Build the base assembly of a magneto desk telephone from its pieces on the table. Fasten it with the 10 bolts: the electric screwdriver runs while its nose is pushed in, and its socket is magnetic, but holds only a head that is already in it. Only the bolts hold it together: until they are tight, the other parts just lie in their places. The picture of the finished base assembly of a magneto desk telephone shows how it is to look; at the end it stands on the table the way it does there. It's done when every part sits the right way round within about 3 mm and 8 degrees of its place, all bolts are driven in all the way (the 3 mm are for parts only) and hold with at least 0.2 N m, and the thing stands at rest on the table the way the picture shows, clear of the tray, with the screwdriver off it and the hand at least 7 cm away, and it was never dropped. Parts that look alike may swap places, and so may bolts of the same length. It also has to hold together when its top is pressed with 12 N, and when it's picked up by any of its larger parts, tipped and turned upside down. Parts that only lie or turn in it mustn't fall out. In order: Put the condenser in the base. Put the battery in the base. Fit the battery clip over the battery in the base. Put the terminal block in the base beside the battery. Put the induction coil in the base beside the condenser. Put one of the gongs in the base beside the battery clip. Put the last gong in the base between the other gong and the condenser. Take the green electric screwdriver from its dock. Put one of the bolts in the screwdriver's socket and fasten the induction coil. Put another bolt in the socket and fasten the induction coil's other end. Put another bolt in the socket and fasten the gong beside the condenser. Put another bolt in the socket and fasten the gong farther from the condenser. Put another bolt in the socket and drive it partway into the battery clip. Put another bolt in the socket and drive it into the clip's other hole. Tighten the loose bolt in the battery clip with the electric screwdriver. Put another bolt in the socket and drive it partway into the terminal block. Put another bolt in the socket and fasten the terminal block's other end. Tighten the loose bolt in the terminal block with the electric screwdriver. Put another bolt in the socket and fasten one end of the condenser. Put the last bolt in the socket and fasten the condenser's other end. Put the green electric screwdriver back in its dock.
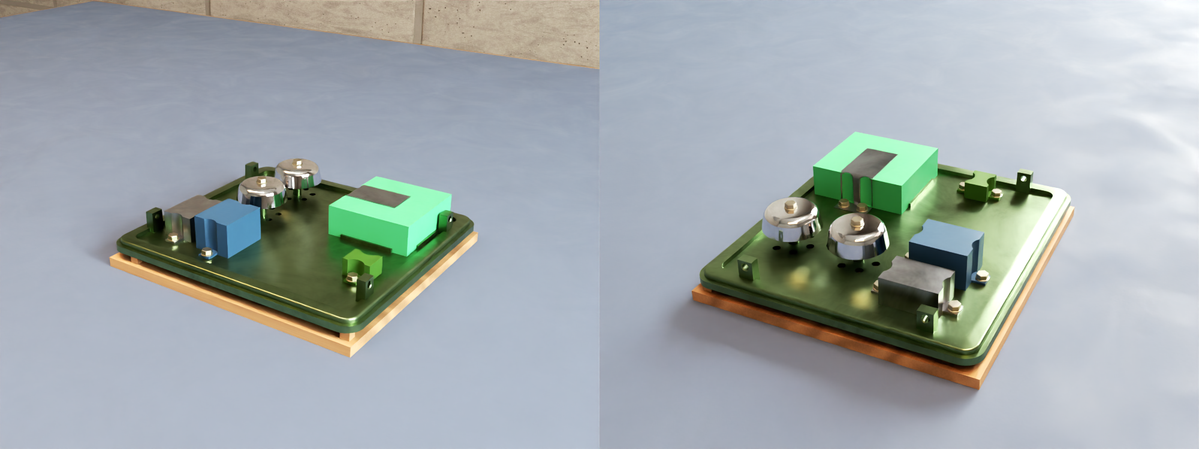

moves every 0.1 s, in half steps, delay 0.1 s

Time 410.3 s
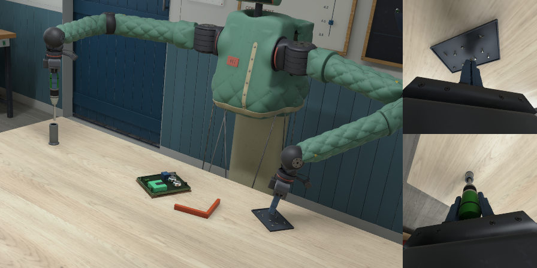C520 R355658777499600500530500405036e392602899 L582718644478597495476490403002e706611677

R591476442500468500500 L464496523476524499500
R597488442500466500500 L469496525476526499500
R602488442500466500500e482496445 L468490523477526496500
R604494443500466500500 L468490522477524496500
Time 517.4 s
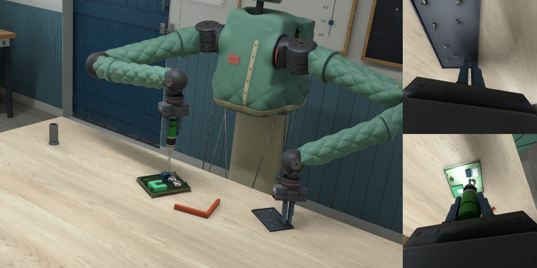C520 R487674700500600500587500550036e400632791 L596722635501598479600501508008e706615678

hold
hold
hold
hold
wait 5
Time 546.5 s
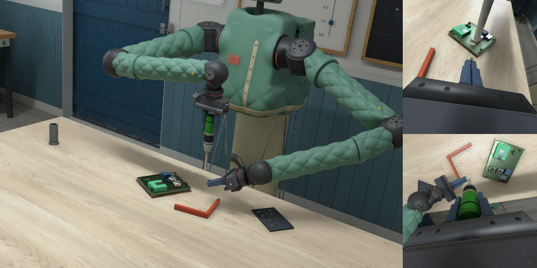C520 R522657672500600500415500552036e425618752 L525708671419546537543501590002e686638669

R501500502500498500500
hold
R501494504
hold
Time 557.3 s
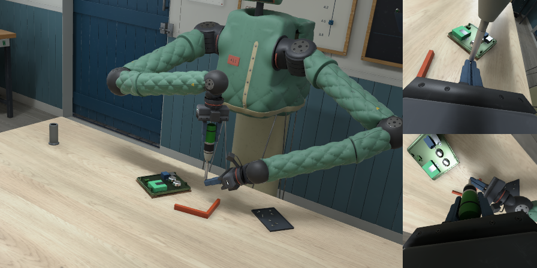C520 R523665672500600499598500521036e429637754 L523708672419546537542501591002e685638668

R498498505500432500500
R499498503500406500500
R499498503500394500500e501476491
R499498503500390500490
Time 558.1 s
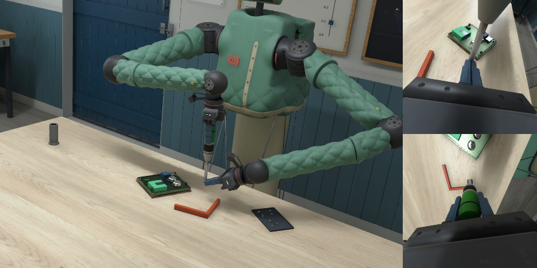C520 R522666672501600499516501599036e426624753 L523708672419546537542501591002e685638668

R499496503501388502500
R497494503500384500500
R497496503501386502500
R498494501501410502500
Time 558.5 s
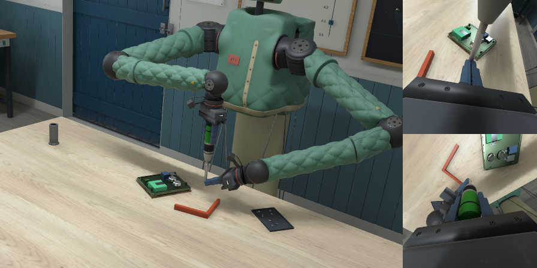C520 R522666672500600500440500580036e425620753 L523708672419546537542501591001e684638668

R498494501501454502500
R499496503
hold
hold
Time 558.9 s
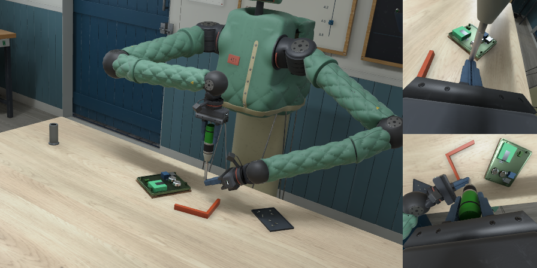C520 R522666672500600501413500550036e425619752 L523708672419546537542501591001e685638668

hold
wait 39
L500498504500500500515
L500498504500500500509
hold
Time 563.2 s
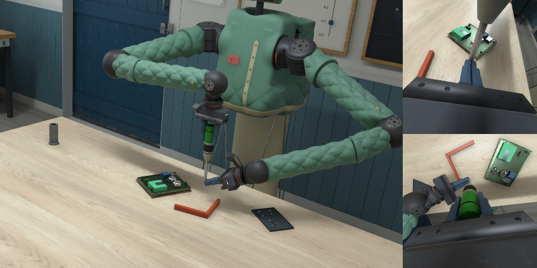C520 R522666672500600501413500550036e425619753 L523708672419546537542501591002e684638668

L501496502
L506496500
L520494492
R500488504 L541496484493502499500
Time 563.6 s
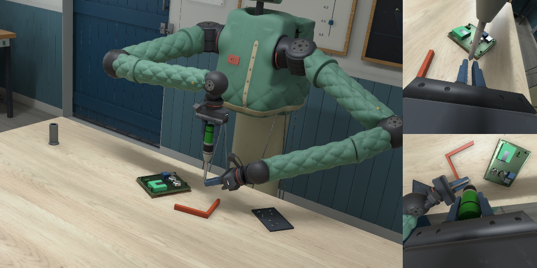C520 R522666672499600501413499550036e426618752 L524708672419546537542501591011e685638668

R497480508 L562502473478504494500
R482478520 L570506470461506490500
R457490543e463498536 L563506470449510486500
R434504561 L550508475443514482500
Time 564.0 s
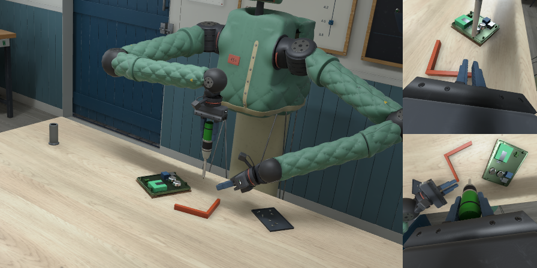C520 R520664675499600500413499550036e424617754 L536709665423556530546516588011e693631672

R418512565 L545510478440516479500
R415516567 L547512477440518474503
R418516570 L551510477443522471500
R426518568e448508579 L555508476444524468500
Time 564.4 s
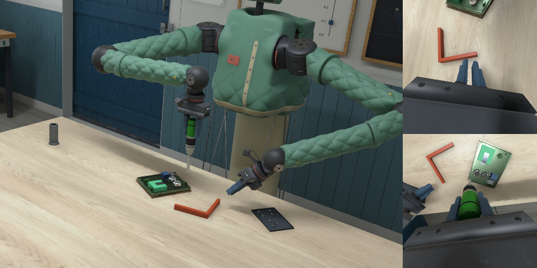C520 R504667687500600500413500550036e411619769 L546711661435575511560541569011e697623672

R438516559 L555508476446526468497
R458514541 L550506475450526466500
R477516522 L548506474451528464500
R492512507 L548504474454530460500
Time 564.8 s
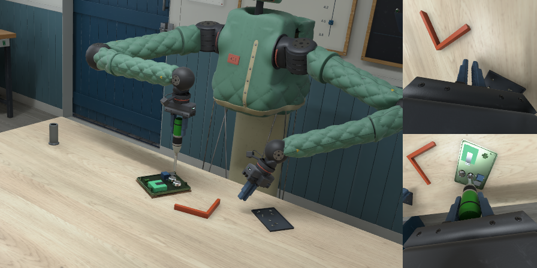C520 R492671698499600500413499550036e402620784 L557713655455589490580545539008e699619674

L552504475457530457500e481498484
R499498503 L554504474460530454500
L554504474464532452500
L550508480469530454500
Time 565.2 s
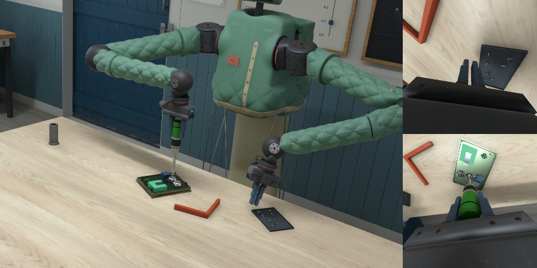C520 R492673698499600501413499550036e401622785 L568715649478593470596526509008e698618672

L543518485475524460500
L532526489484516470500
L517528495491508482500
L507520501
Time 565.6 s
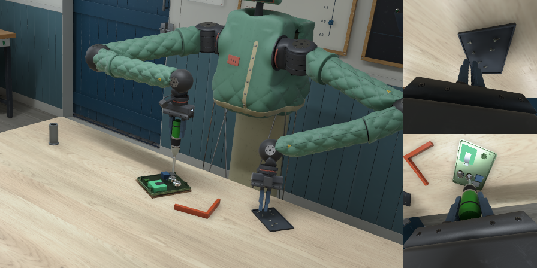C520 R492673698499600501413499550036e401622785 L576719645495591458600501492008e695620670

hold
L500500504
hold
hold
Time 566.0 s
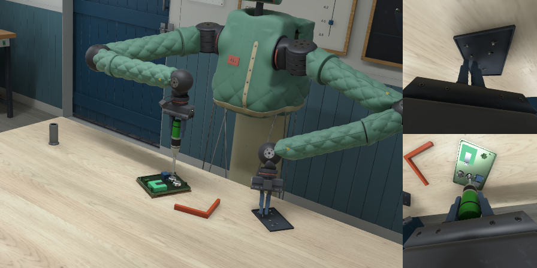C520 R492673698499600501413499550036e401622785 L576721645496590458600500491008e694621670

hold
hold
hold
L501496502
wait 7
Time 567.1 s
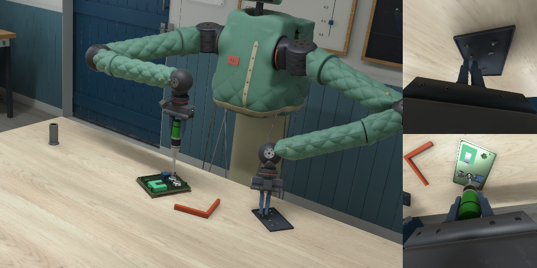C520 R492673698499600501413499550036e401622785 L577721645496590458600500491008e694621670

hold
hold
hold
hold
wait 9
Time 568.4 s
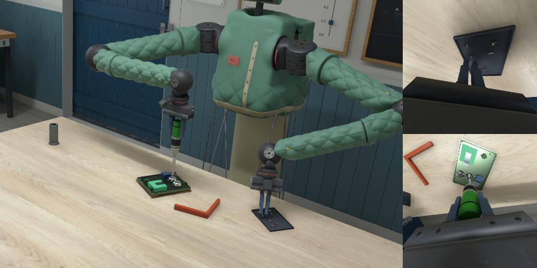C520 R492673698499600501413499550036e401622785 L577721645496590458600500491008e694621670

hold
hold
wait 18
R501496502
R500500500
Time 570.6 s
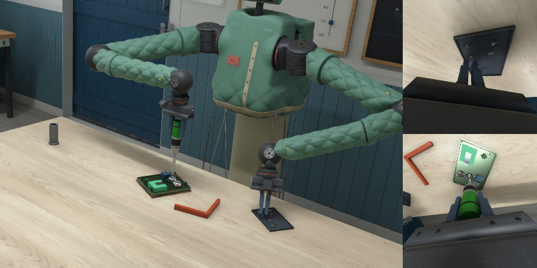C520 R492673698499600501413499550036e401622785 L577721645496590458600500491008e694621670

R499502496
R499502496
R499502496
R498502501
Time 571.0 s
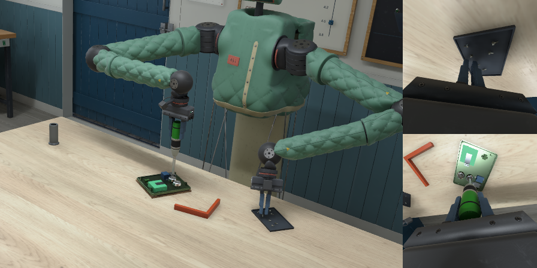C520 R492674697499600501413499550036e401622784 L577721645496590458600500491008e694621670

R499500503
hold
hold
hold
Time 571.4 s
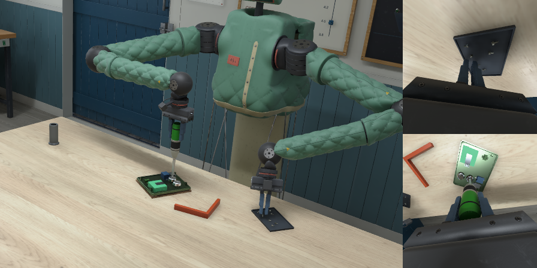C520 R491675697499600501413499550036e402623784 L577721645496590458600500491008e694621670

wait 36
R499496503
R499498503
R499500503
R499502503
R499502503
R499500503
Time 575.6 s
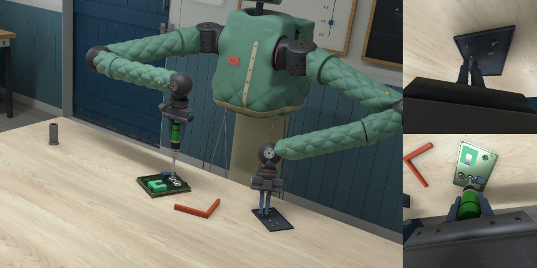C520 R491676697499600501413499550036e402624784 L577721645496590458600500491008e694621670

R500498504
R501498504
R501498502
R499500503
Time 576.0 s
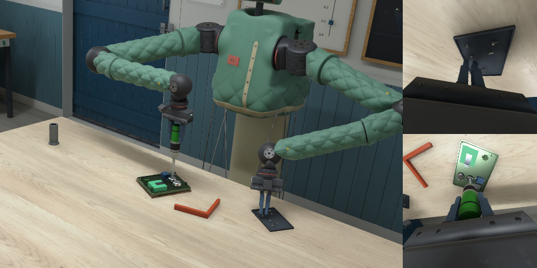C520 R491677697499600500413499550036e402624785 L577721645496590458600500491008e694621670

R499498503
hold
hold
hold
hold
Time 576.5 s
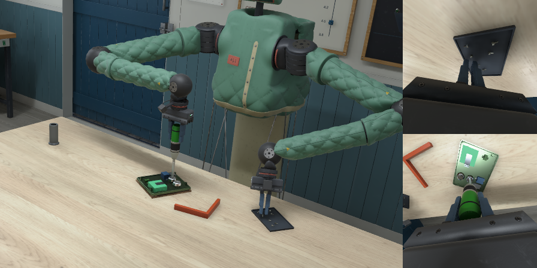C520 R491677697499600501413499550036e402624785 L577721645496590458600500491008e694621670

hold
R499496503
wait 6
Re513558501
hold
R501500504
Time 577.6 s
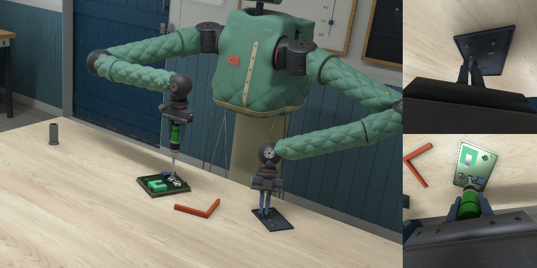C520 R491677697499600501413499550036e402627785 L577721645496590458600500491008e694621670

R504496500
hold
R504498505
R499498507
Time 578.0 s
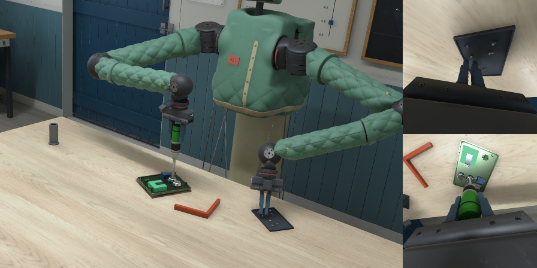C520 R492677696499600501413499550036e403631785 L577721645496590458600500491008e694621670

R497498508
R496496506
R495496504
R496496501
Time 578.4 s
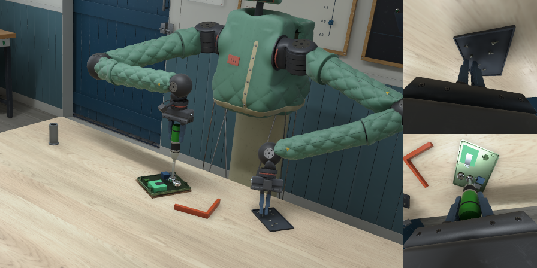C520 R491677697500600500413500550036e403631786 L577721645496590458600500491008e694621670

R497498499
R499498498
R501496497
R503496501
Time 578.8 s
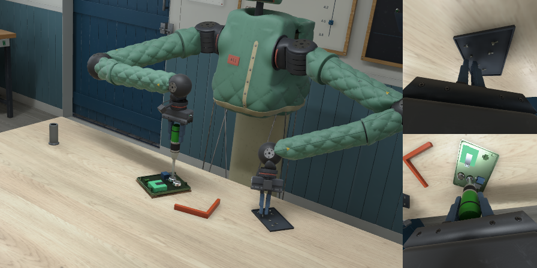C520 R491677696500600501413500550036e403631785 L577721645496590458600500491008e694621670

R503498503
hold
R500496504
R498496505
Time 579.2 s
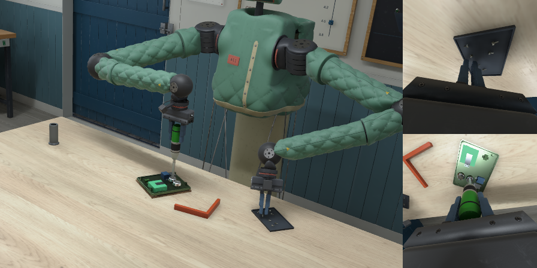C520 R492677696499600501413499550036e403631785 L577721645496590458600500491008e694621670

hold
hold
hold
hold
Re513538499
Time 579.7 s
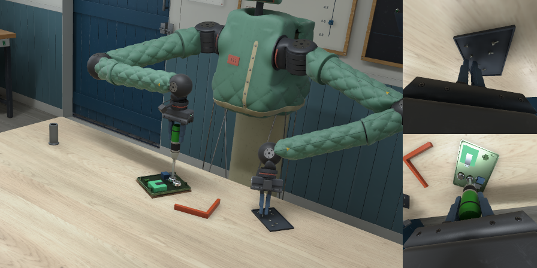C520 R491677697500600500413499550036e403631785 L577721645496590458600500491008e694621670

R499498503
R499504503
R499508503
hold
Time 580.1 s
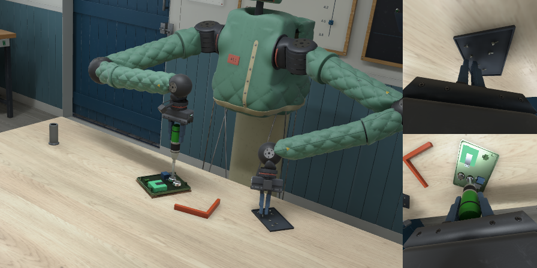C520 R491678697500600501413500550036e404636786 L577721645496590458600500491008e694620670

R499506503
R499508503
hold
hold
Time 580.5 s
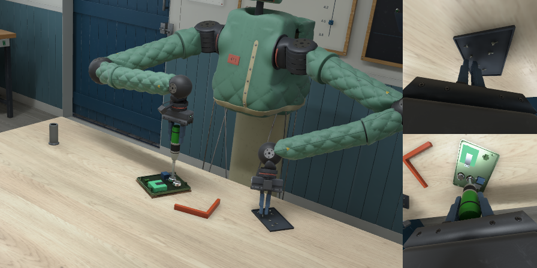C520 R491678697500600501413500550036e404636786 L577721645496590458600500491008e694620670

R499508503
hold
R500510504
hold
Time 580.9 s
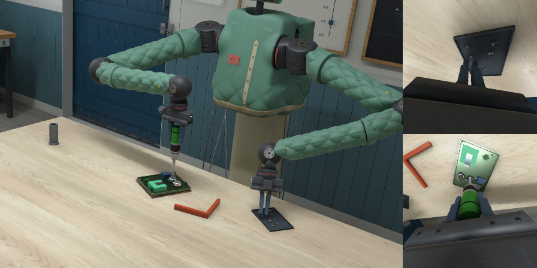C520 R491678697500600501413499550036e404636786 L577721645496590458600500491008e694620670

hold
R499508503
hold
R499510503
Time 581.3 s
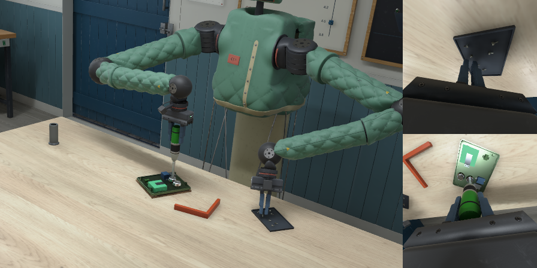C520 R491679697500600501413500550036e404636786 L577721645496590458600500491008e694620670

hold
hold
R500508504
hold
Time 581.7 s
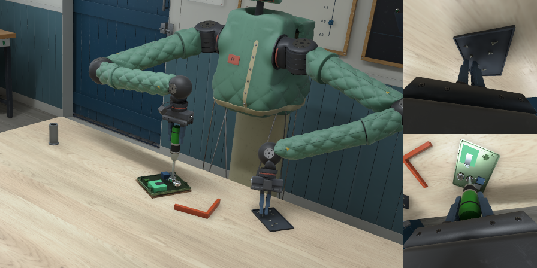C520 R491679697500600501413500550036e404637786 L577721645496590458600500491008e694620670

R499508503
R499510503
hold
hold
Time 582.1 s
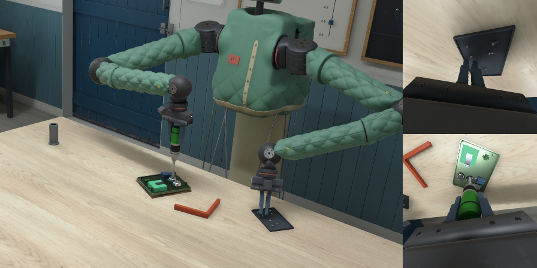C520 R491679697500600501413500550036e404637786 L577721645496590458600500491008e694620670

hold
hold
hold
hold
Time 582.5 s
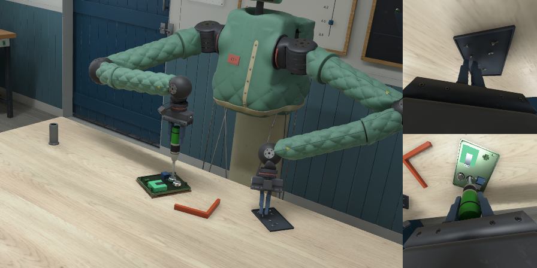C520 R491679697500600501413500550036e404637786 L577721645496590458600500491008e694620670

hold
hold
hold
hold
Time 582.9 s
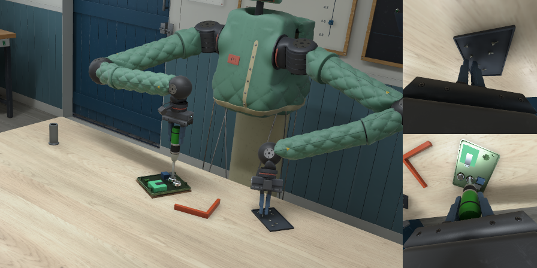C520 R491679697500600501413500549036e404637786 L577721645496590458600500491008e694620670

hold
Re513544501
hold
R500492504
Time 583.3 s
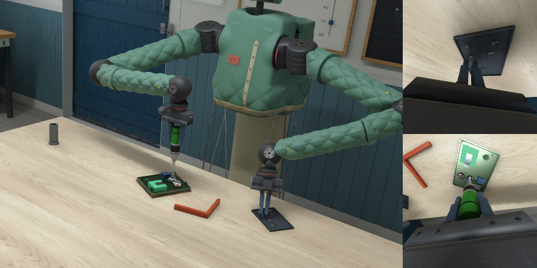C520 R491679697500600501413499550036e405639786 L577721645496590458600500491008e694621670

R497468503
R500464504
hold
R502490506
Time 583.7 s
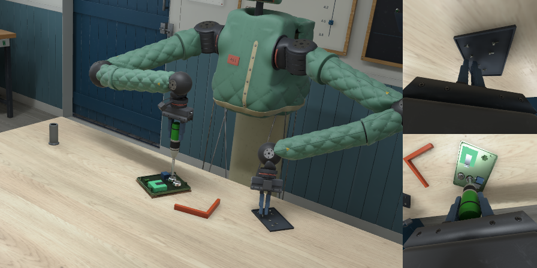C520 R491675697499600501413499550036e405640786 L576721645496590458600500491008e694621670

hold
hold
hold
hold
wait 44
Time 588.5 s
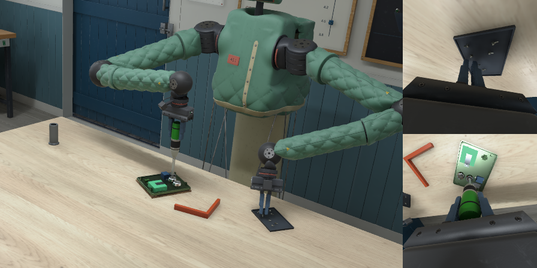C520 R491675697499600501413499550036e405639786 L577721645496590458600500491008e694621670

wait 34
L499498503
L501502502
L500506500
L500508500
L499506503
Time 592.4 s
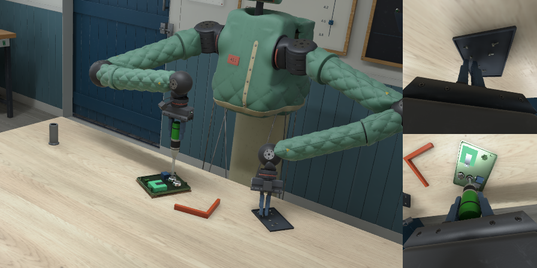C520 R491675697499600501413499550036e405639786 L577723645496590458600500491008e694621670

L500506504
L501508502
L501506502
L499496503
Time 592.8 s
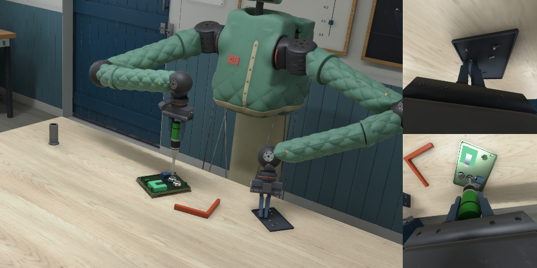C520 R491674697499600501413499550036e405639786 L577724645496590457600500491008e693622669

hold
hold
hold
L501496504
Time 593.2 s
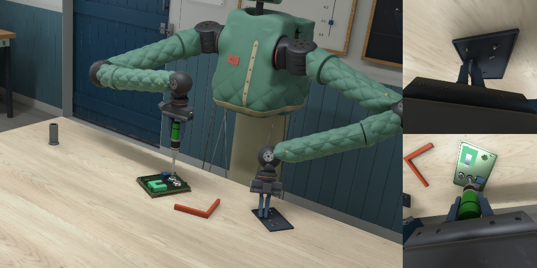C520 R491675697499600501413499550036e405639786 L576724645496590458600500491008e693622669

hold
hold
hold
L501498502500500500503
L501498502500500500503
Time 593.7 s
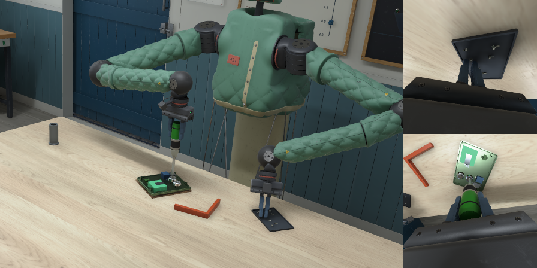C520 R491675697499600501413499550036e405639786 L577724645496590458600500491008e693622670

L501496502500500500503
L500496500500500500495
hold
L501498502
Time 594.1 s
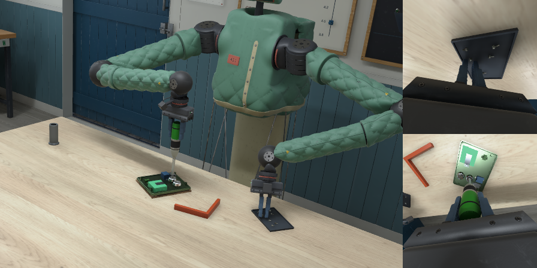C520 R491675697499600501413499550036e405639786 L577724645496591458600500491011e693622670

hold
hold
L499496503500500500495
hold
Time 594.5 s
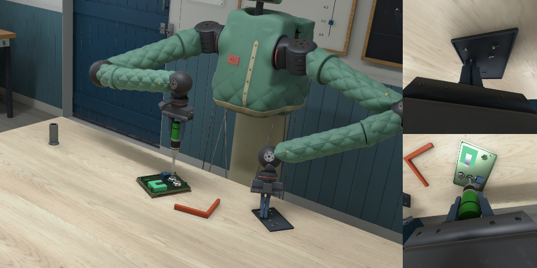C520 R491675697499600501413499550036e405639786 L577724645496591458600500491002e694622670

hold
hold
hold
hold
